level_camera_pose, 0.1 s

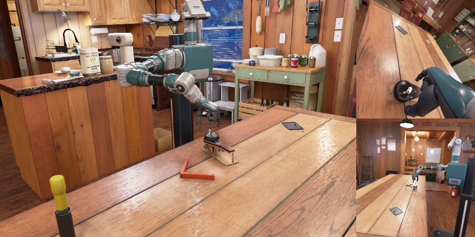R 119 421 1208, 0 100 0, 100 0 7, 47, tips 15 4 125, 15 89 125, 7 44 75, -10 40 66, -21 39 60. Base. Camera 558, -1 30 95, 100 4 0
R530605552500600500600500507047t500500500i500500500m500500500r500500500l500500500 B500500500

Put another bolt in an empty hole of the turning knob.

R531606553500600500600500507036t500508500i500488500m500500499r500500499l500500499
